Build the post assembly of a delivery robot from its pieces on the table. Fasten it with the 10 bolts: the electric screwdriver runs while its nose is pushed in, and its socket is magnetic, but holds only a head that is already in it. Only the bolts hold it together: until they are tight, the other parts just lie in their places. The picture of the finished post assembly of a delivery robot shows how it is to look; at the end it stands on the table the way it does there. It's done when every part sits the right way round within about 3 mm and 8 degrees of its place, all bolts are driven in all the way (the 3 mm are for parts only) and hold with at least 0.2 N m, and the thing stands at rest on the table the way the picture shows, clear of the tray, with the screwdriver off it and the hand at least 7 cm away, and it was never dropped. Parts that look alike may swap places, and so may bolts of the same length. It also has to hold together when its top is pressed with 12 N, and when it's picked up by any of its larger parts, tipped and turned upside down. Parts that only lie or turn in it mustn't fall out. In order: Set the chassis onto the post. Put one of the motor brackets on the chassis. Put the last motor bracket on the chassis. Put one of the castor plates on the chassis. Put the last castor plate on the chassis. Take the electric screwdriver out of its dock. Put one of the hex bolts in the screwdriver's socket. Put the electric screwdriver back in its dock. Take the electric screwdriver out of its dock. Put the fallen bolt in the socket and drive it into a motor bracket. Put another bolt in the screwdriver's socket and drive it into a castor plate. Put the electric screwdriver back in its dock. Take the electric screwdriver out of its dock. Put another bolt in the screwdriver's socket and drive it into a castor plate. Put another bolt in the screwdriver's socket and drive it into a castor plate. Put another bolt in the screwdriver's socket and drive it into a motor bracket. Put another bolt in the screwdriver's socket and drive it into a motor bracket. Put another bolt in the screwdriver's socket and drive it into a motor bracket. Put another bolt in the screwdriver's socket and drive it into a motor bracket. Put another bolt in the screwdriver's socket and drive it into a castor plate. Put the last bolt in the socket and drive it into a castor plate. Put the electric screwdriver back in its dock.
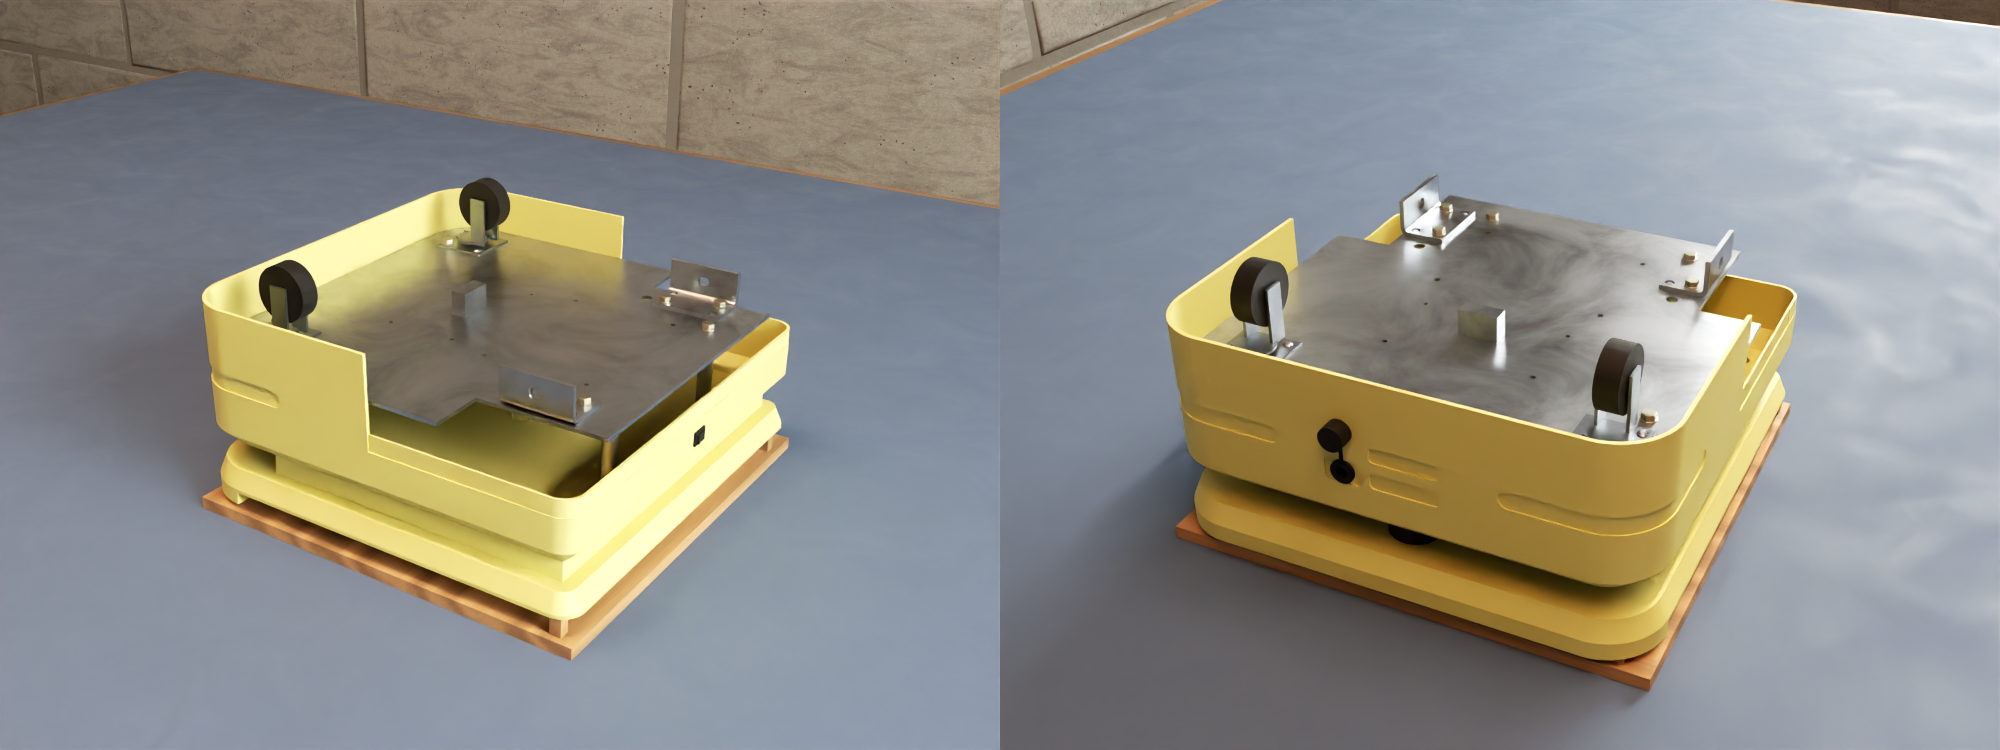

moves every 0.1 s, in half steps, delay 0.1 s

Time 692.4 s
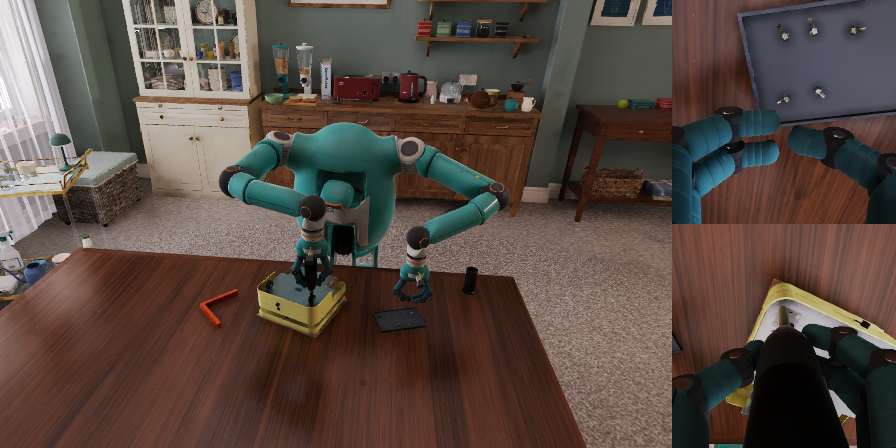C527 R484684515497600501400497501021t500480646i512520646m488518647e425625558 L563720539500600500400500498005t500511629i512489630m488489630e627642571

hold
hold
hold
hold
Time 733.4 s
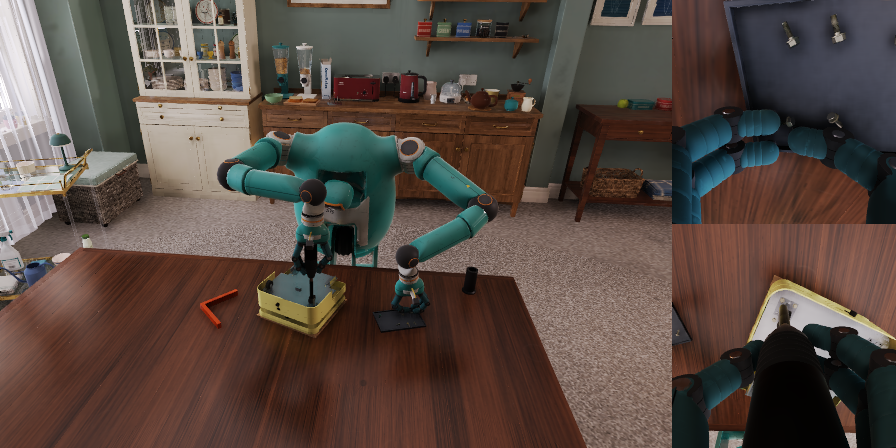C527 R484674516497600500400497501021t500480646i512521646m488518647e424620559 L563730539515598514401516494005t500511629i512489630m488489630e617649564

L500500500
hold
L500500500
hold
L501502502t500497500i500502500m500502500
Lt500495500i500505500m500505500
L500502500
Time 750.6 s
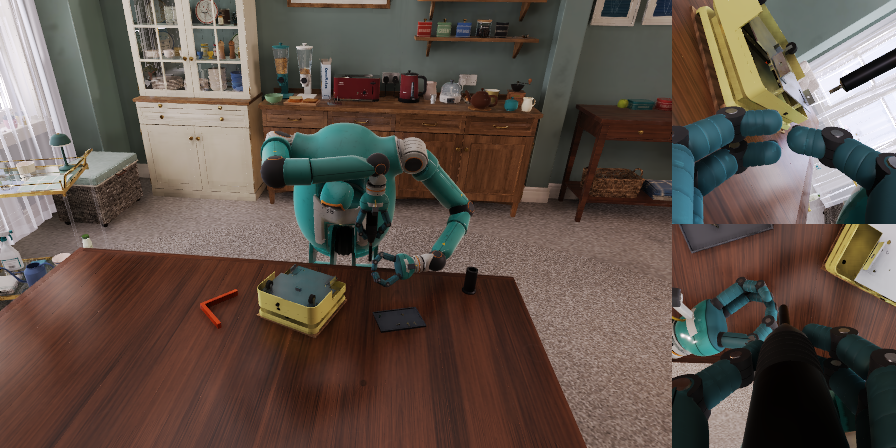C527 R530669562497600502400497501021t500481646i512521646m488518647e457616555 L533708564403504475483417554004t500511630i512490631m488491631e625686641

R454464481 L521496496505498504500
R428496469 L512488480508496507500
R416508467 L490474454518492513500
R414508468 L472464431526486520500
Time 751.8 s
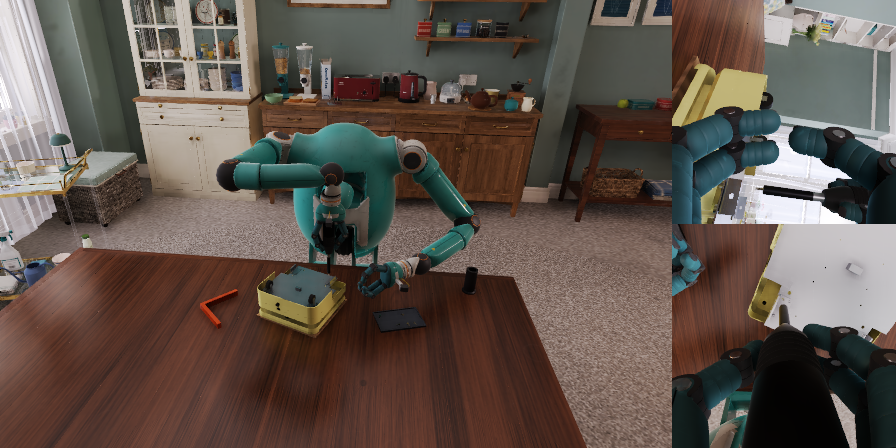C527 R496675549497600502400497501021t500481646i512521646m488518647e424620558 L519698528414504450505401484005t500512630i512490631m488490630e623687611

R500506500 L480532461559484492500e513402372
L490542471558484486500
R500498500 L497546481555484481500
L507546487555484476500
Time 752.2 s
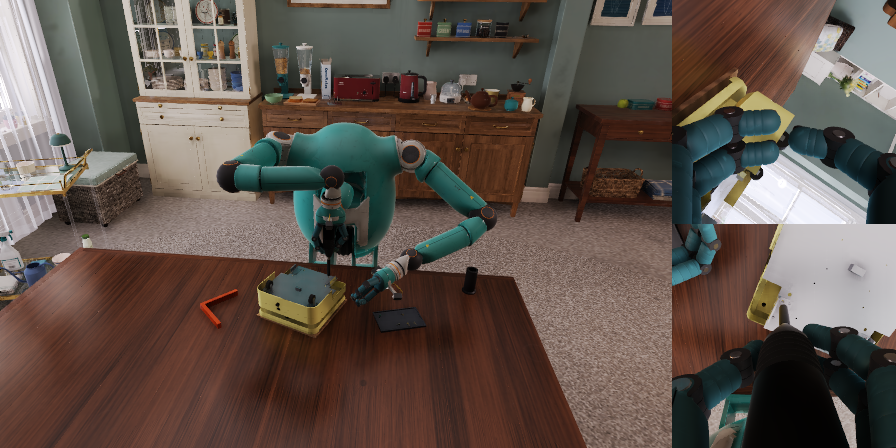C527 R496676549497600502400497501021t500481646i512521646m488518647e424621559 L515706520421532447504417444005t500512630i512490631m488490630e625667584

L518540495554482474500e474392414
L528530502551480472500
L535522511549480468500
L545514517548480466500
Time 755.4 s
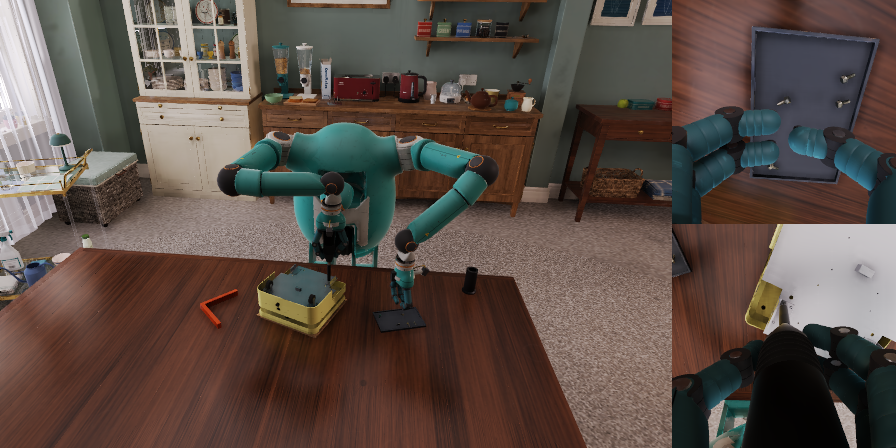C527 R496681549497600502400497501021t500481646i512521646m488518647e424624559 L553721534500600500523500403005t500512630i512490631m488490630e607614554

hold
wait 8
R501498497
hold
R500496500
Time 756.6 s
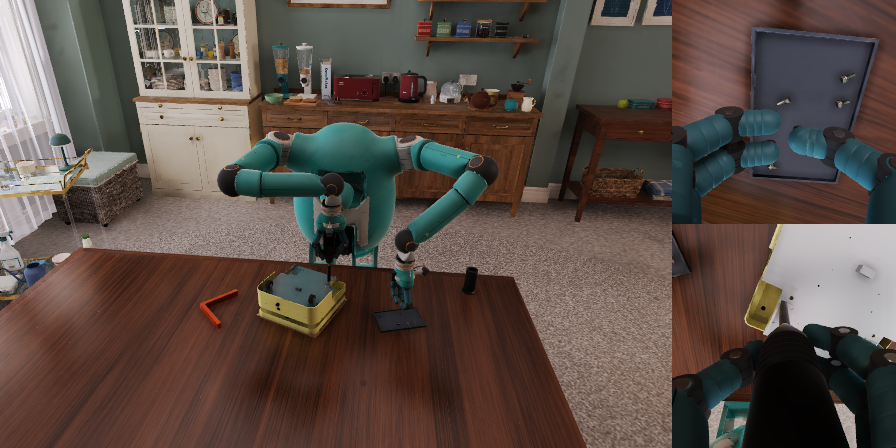C527 R496682548497600502400497501021t500481646i512521646m488518647e424625559 L553721534500600500523500403005t500512630i512490631m488490630e607614554

hold
hold
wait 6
R500500500
R500504500
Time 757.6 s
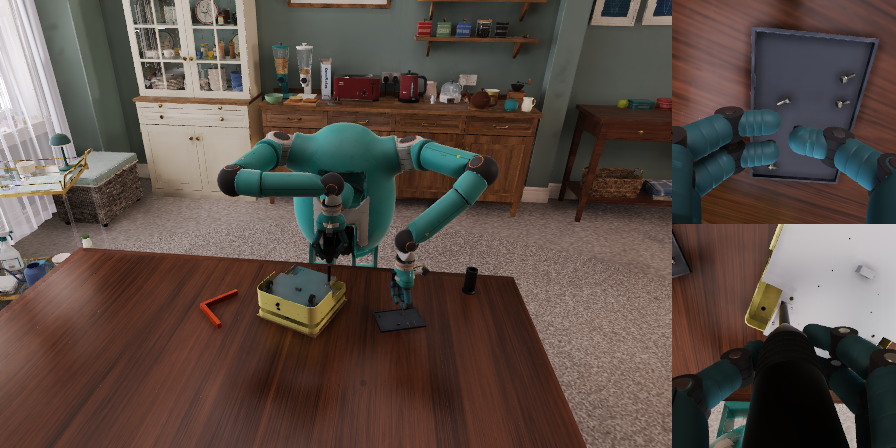C527 R496682548497600502400497501021t500481646i512521646m488518647e424624559 L553721534500600500523500403005t500512630i512490631m488490630e607614554

R500506500
hold
hold
hold
hold
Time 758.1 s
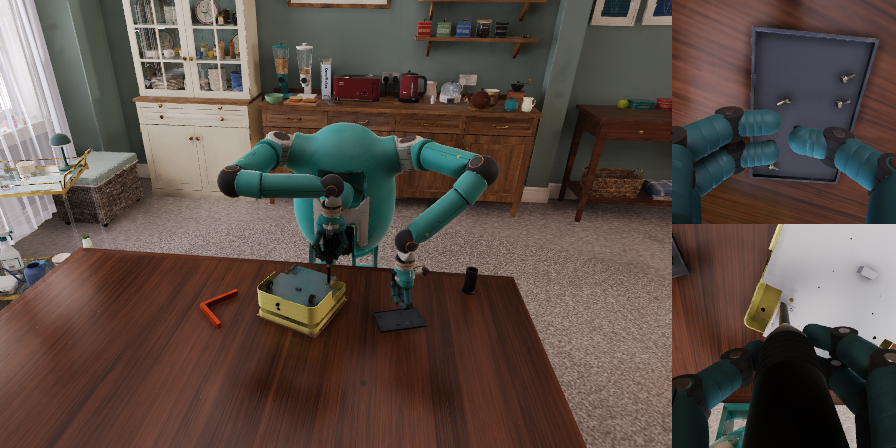C527 R496683548497600502400497501021t500481646i512521646m488518647e424625559 L553721534500600500523500403005t500512630i512490631m488490630e607614554

hold
R498502501
R499508503
R501510502
R500512500
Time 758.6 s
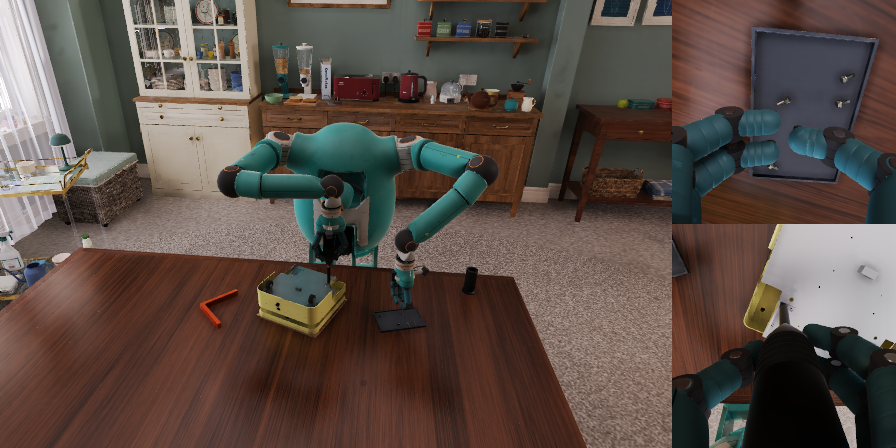C527 R496683549497600501400497501021t500481646i512521646m488518647e424625559 L553721534500600500523500403005t500512630i512490631m488490630e607614554

hold
hold
R499506503
R499508503
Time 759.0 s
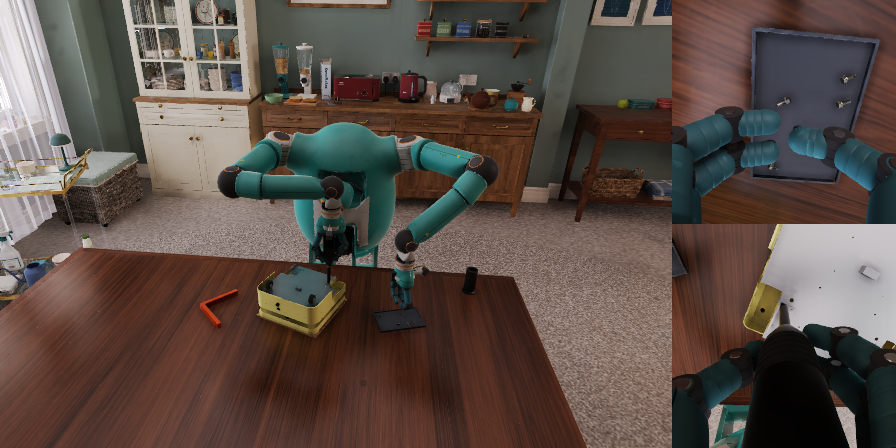C527 R496684549497600501400497501021t500481646i512521646m488518647e424626559 L554721534500600500523500403005t500512630i512490631m488490630e607614554

hold
hold
Rm500478490
R499508503
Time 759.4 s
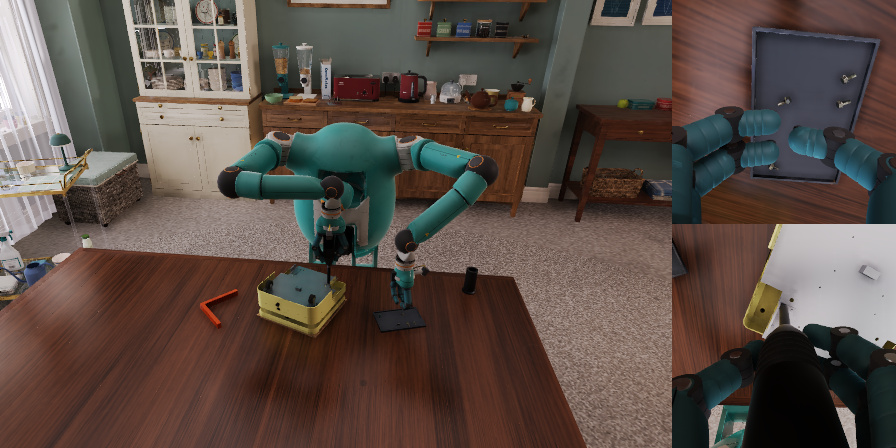C527 R496684549497600501400497501021t500481646i512521646m488518647e424626559 L553721534500600500523500403005t500512630i512490631m488490630e607614554

hold
hold
R498508501
hold
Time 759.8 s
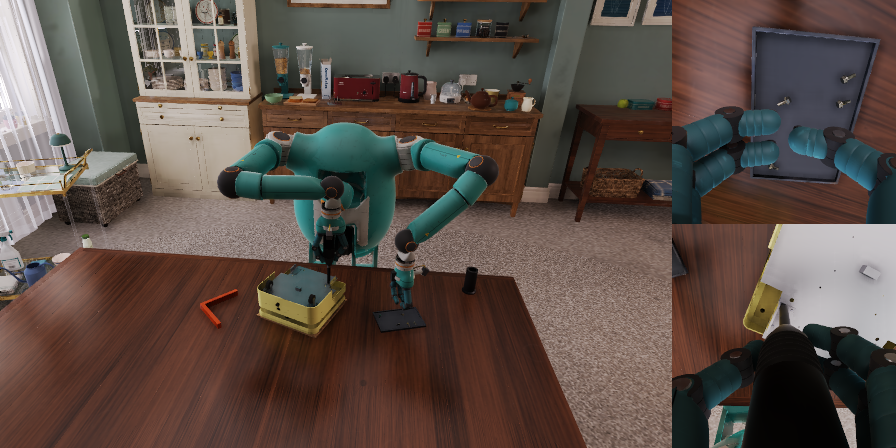C527 R496684549497600501400497501021t500481646i512521646m488518647e424626559 L553721534500600500523500403005t500512630i512490631m488490630e607614554

hold
R499508503
hold
R498510501
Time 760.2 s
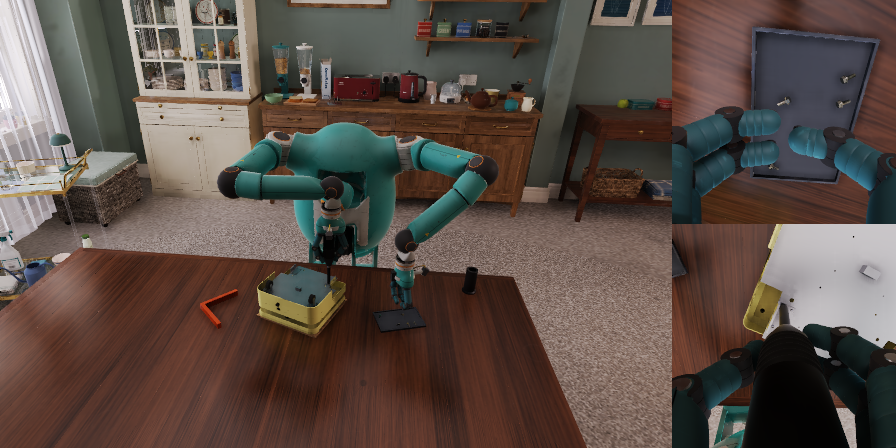C527 R496685549497600501400497501021t500481646i512521646m488518647e424626559 L553721534500600500523500403005t500512630i512490631m488490630e607614554

hold
hold
hold
hold
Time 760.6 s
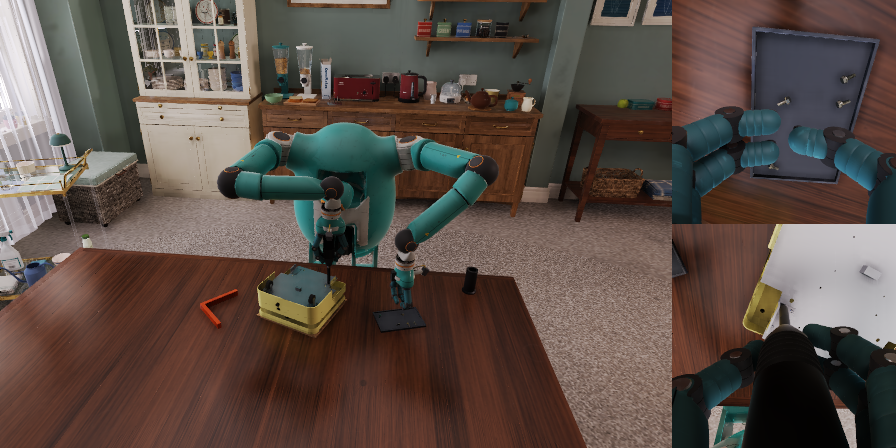C527 R496685549497600501400497501021t500481646i512521646m488518647e424626559 L554721534500600500523500403005t500512630i512490631m488490630e607614554

hold
R499508503
hold
R499510503
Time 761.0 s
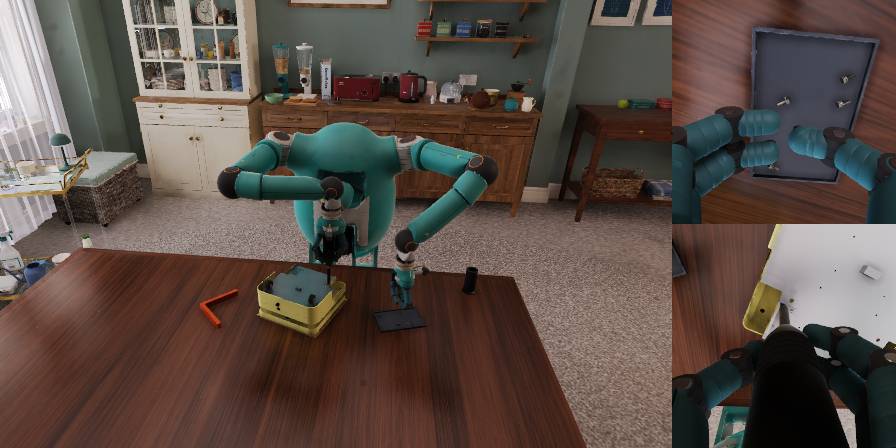C527 R496685549497600501400497501021t500481646i512521646m488518647e423626559 L553721534500600500523500403005t500512630i512490631m488490630e607614554

hold
hold
hold
hold
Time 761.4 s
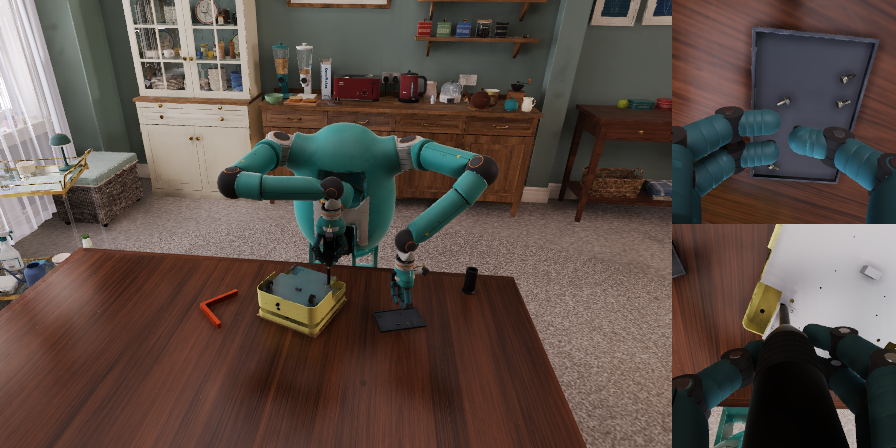C527 R496685549497600501400497501021t500481646i512521646m488518647e424627559 L553721534500600500523500403005t500512630i512490631m488490630e607614554

hold
R499510503
hold
hold
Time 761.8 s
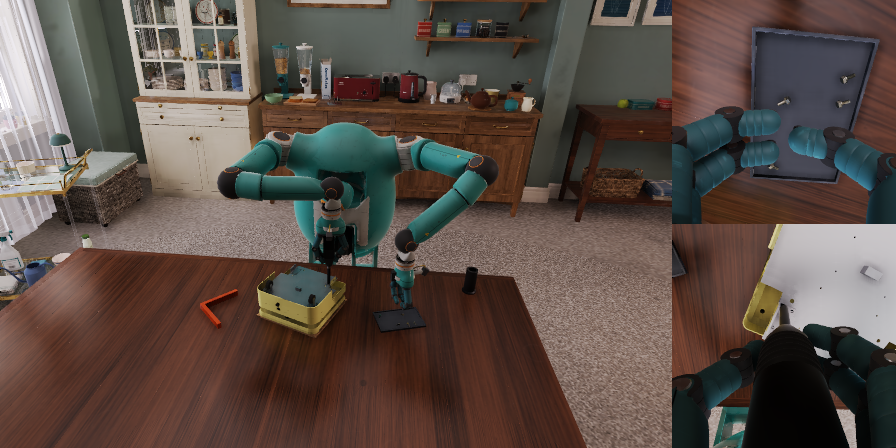C527 R496685549497600501400497501021t500481646i512521646m488518647e424627559 L554721534500600500523500403005t500512630i512490631m488490630e607614554

hold
hold
hold
hold
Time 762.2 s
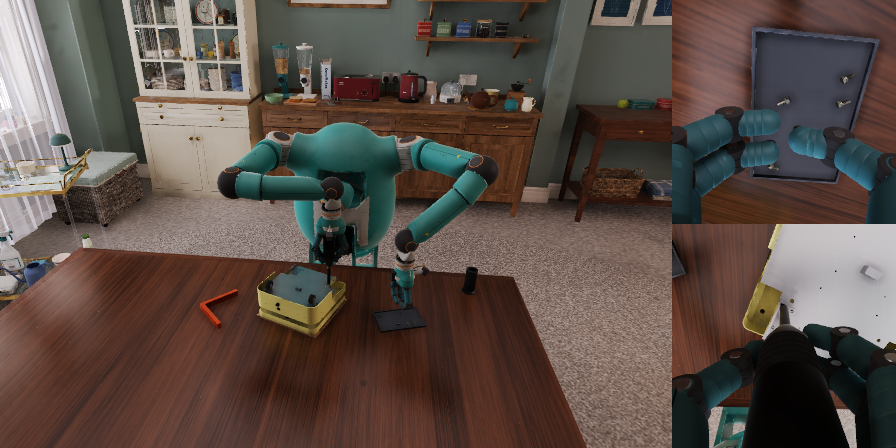C527 R496685549497600501400497501021t500481646i512521646m488518647e424627559 L554721534500600500523500403005t500512630i512490631m488490630e607614554

hold
hold
Re499534503
hold
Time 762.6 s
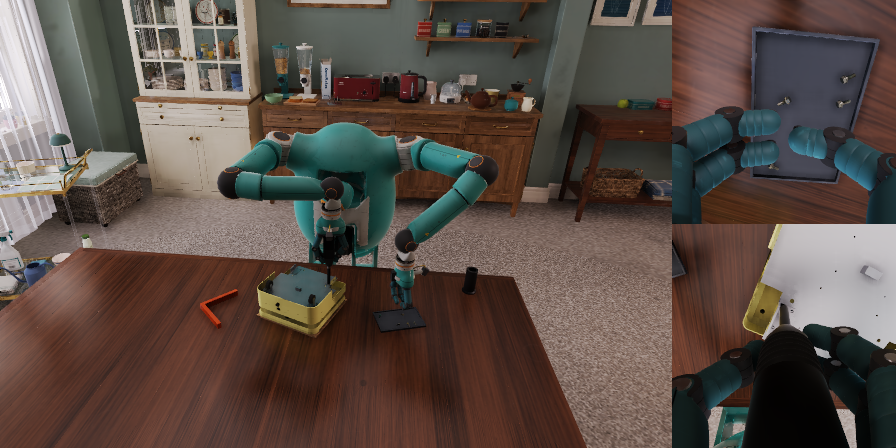C527 R496685549497600501400497501021t500481646i512521646m488518647e424627559 L553721534500600500523500403005t500512630i512490631m488490630e607614554

hold
hold
R499508503
R498506501
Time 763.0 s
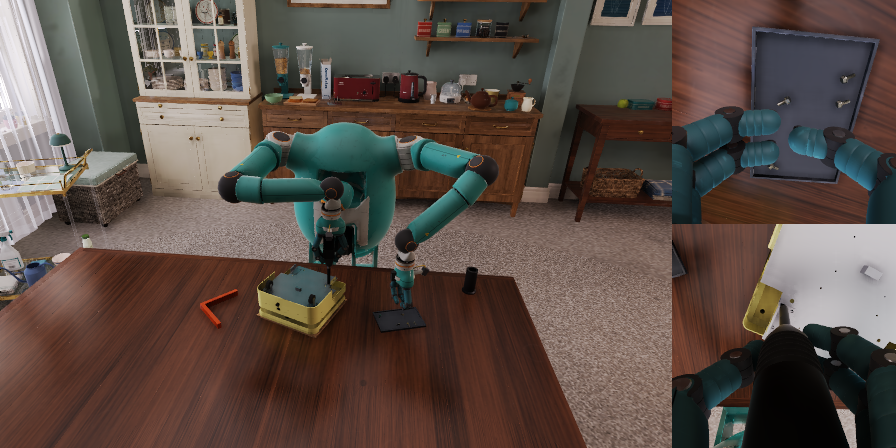C527 R496685549497600501400497501021t500481646i512521646m488518647e424630559 L554721534500600500523500403005t500512630i512490631m488490630e607614554

R498502501
R501496502
R501492502
R500488500500500500500
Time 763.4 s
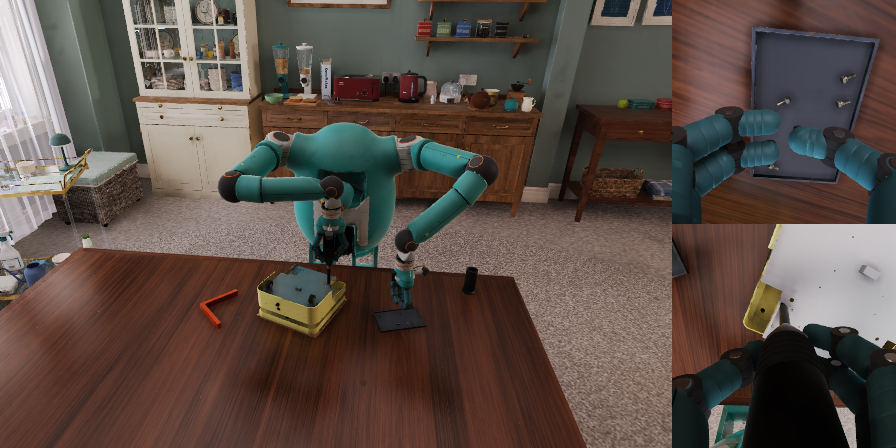C527 R496684549497600501400497501021t500481646i512521646m488518647e424630559 L553721534500600500523500403005t500512630i512490631m488490630e607614554

R500478500
R500460500
R500452500
R500458500
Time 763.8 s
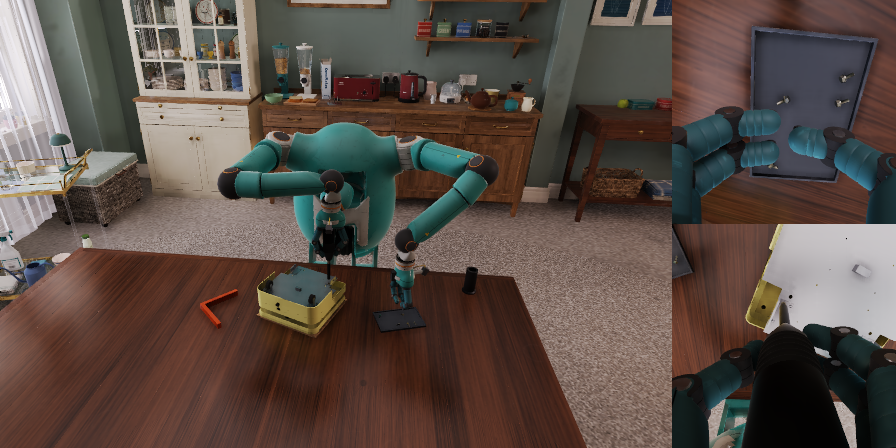C527 R496677549498600501400498501021t500480646i512521646m488518647e424625559 L553720534500600500523500403005t500512630i512490631m488490630e607614554

R498472501
hold
R500496500
hold
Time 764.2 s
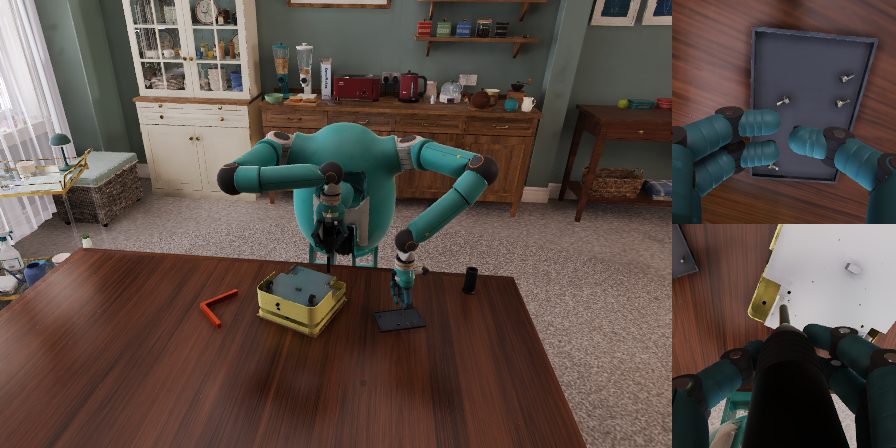C527 R496673549497600501400497501021t500480646i512521646m488518647e424623559 L553721534500600500523500403005t500512630i512490631m488490630e607614554

hold
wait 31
L500504500502504504500
L499512503506510508500
L499524503509512509500
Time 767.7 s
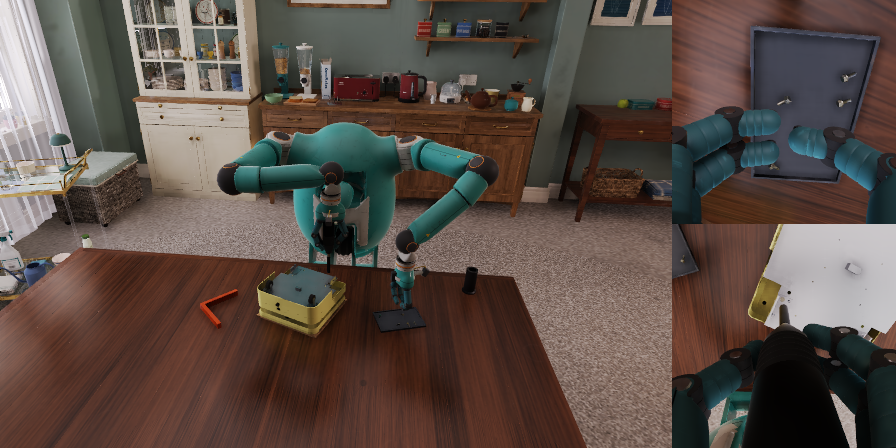C527 R496673549497600501400497501021t500480646i512521646m488518647e424623559 L553721534498600501521502402005t500512630i512490631m488490630e608615554

L499536503507512510500
L499538503506508508500
L501528502
L500518500
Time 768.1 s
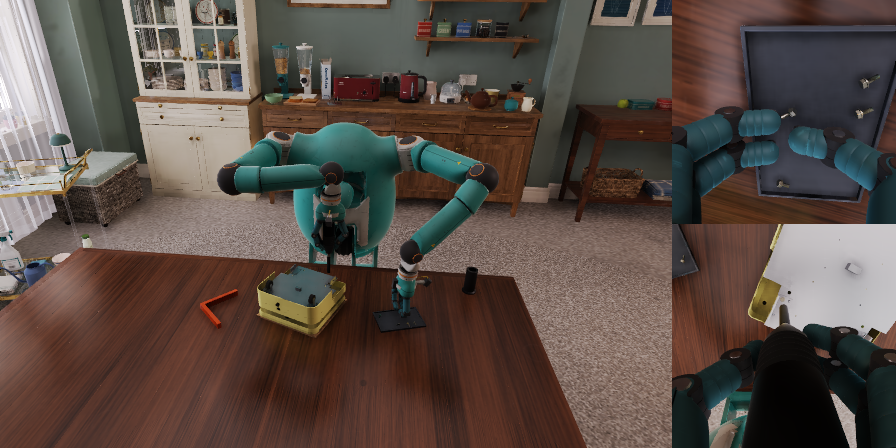C527 R496673549497600501400497501021t500480646i512521646m488518647e424623559 L553728535493599507513508401005t500512630i512490631m488490630e609620554

L498510501
L500506500
hold
hold
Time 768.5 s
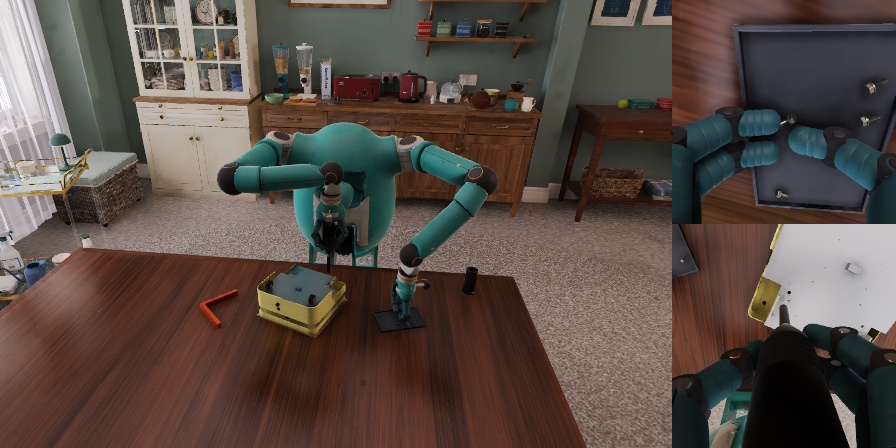C527 R496673549497600501400497501021t500480646i512521646m488518647e424623559 L553730535493599507513508401005t500512630i512490631m488490630e608622554

hold
hold
hold
hold
hold
L500502500
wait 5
L500502500
Lt500495500i500505500m500505500
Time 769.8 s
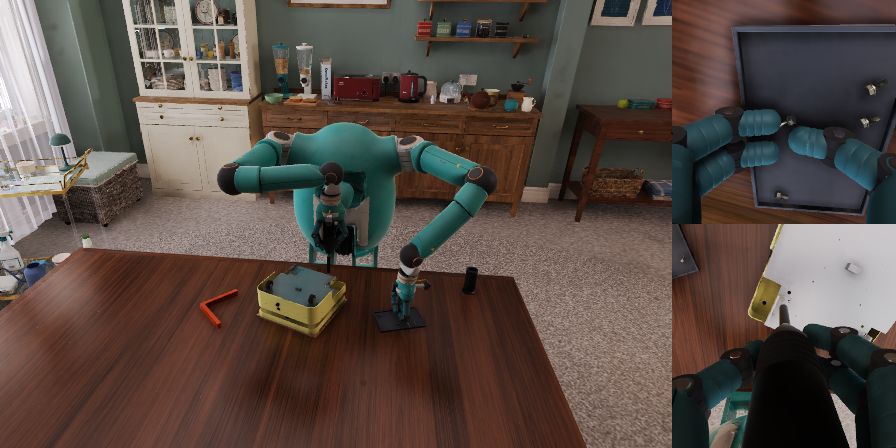C527 R496673549497600501400497501021t500480646i512521646m488518647e424623559 L553731535493599507513508401005t500512630i512490631m488490630e608622554

hold
Lt500495500i500505500m500505500
Lt500499499i500501499m500501499
L500502500t500498499i500502499m500502499
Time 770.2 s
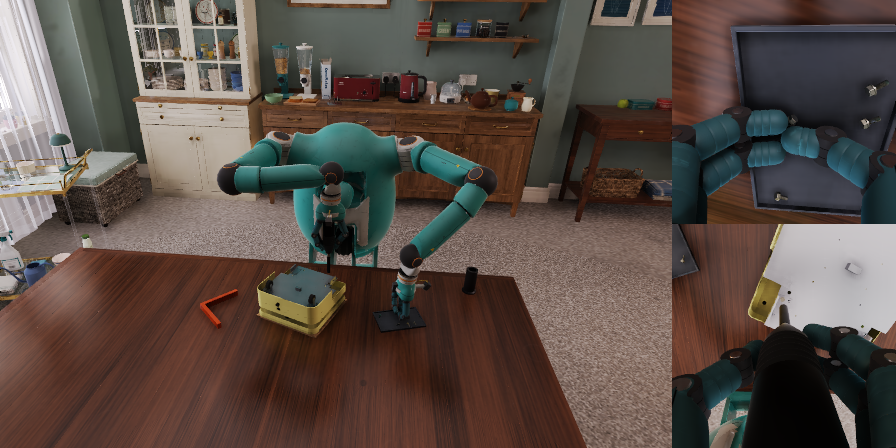C527 R496673549497600501400497501021t500480646i512521646m488518647e424623559 L553731535493599507513508401000t500507630i512494631m488494631e608623554

Li500502499
Lt500498499
hold
hold
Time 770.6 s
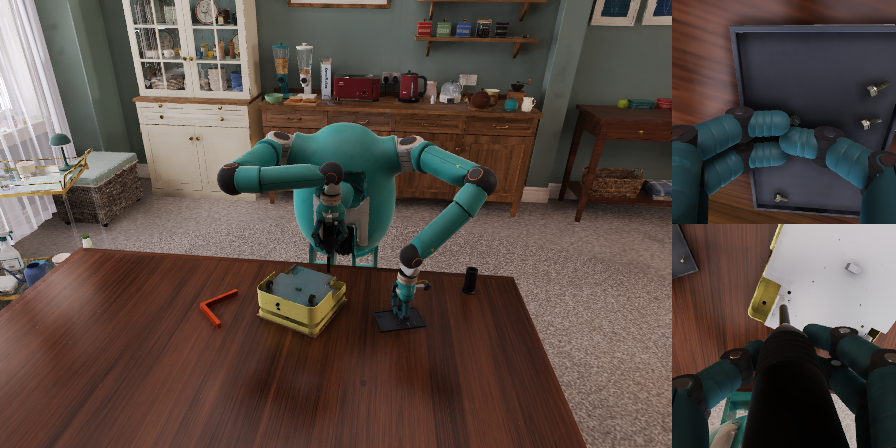C527 R496673549497600501400497501021t500480646i512521646m488518647e424623559 L553731535493599507513508401000t500506629i512495630m488495630e608623554

hold
L500502500
hold
hold
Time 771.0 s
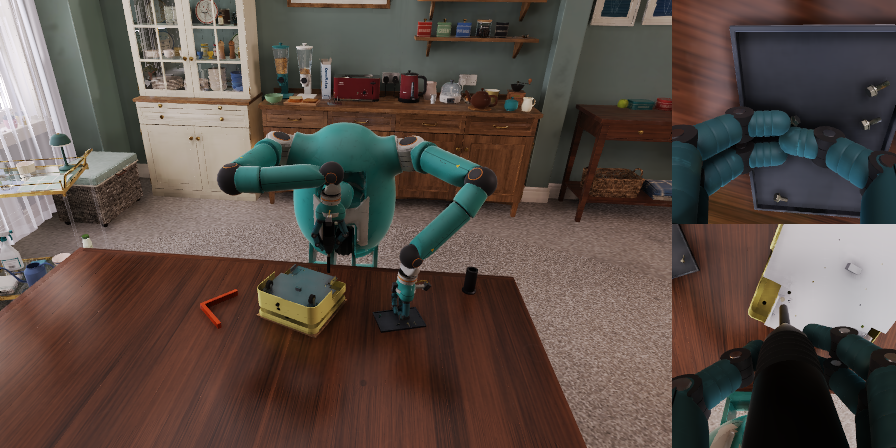C527 R496673549497600501400497501021t500480646i512521646m488518647e424623559 L553731535493599507513508401000t500506629i512496630m488495630e608623554

hold
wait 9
L501500502
Ri500472486
L500500500
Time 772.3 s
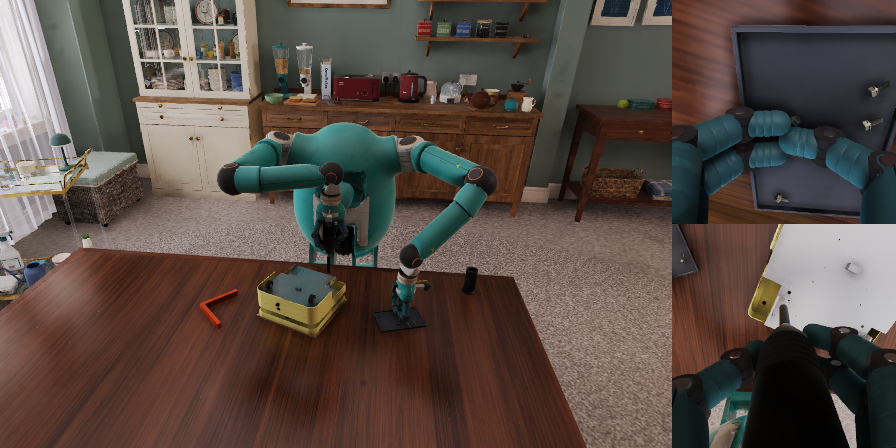C527 R496673549497600501400497501021t500480646i512521646m488518647e424623559 L553731535493599507513508401000t500506629i512496630m488495630e608623554

hold
hold
hold
Lt500498499i500502499m500502499
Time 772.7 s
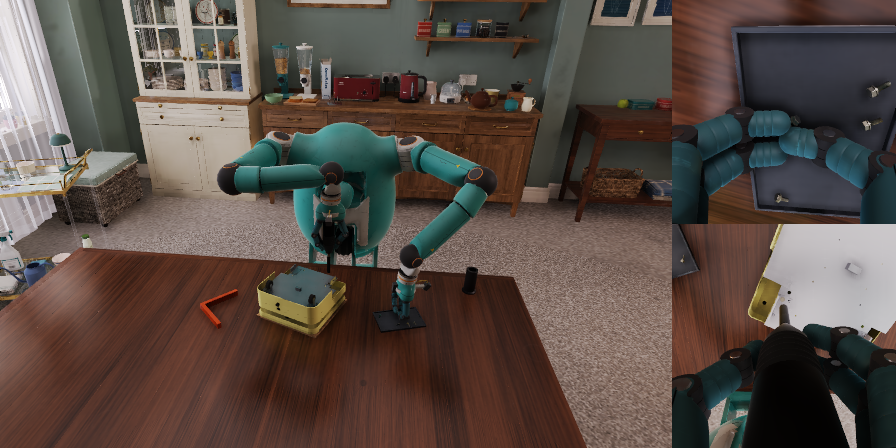C527 R496673549497600501400497501021t500480646i512521646m488518647e424623559 L553731535493599507513508401000t500506629i512496630m488495630e608623554

L500498500
L500494500
L499488498
L499482498
